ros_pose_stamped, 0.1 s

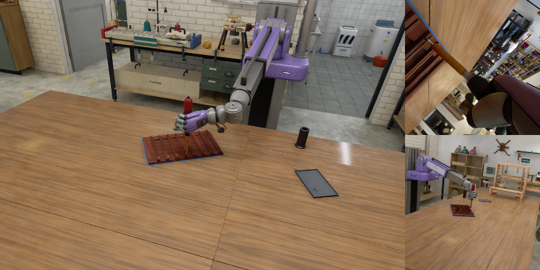R 738 -293 150, -27 -96 -9, 95 -25 -18, 0, tips 36 64 102, 20 32 74, 5 29 74, -8 26 68, -20 28 66. Base. Camera 1623 38 663, -83 -20 -52, -27 96 5
pose: {position: {x: 0.7377, y: -0.2934, z: 0.1501}, orientation: {x: 0.545, y: 0.499, z: -0.572, w: 0.355}}
gripper: {position: 0.0000}
thumb: {thumb_x: 0.0358, thumb_y: 0.0639, thumb_z: 0.1021}
index: {index_x: 0.0196, index_y: 0.0318, index_z: 0.0736}
middle: {middle_x: 0.0051, middle_y: 0.0289, middle_z: 0.0740}
ring: {ring_x: -0.0082, ring_y: 0.0261, ring_z: 0.0684}
little: {little_x: -0.0196, little_y: 0.0279, little_z: 0.0659}
base: {forward: 0.0000, left: 0.0000, turn_left: 0.000}

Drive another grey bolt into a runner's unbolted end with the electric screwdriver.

pose: {position: {x: 0.7369, y: -0.2944, z: 0.1501}, orientation: {x: 0.547, y: 0.497, z: -0.571, w: 0.358}}
thumb: {thumb_x: 0.0336, thumb_y: 0.0662, thumb_z: 0.1015}
index: {index_x: 0.0208, index_y: 0.0314, index_z: 0.0705}
middle: {middle_x: 0.0051, middle_y: 0.0289, middle_z: 0.0739}
ring: {ring_x: -0.0084, ring_y: 0.0260, ring_z: 0.0672}
little: {little_x: -0.0185, little_y: 0.0290, little_z: 0.0528}
base: {forward: -0.0001, left: 0.0002, turn_left: 0.000}
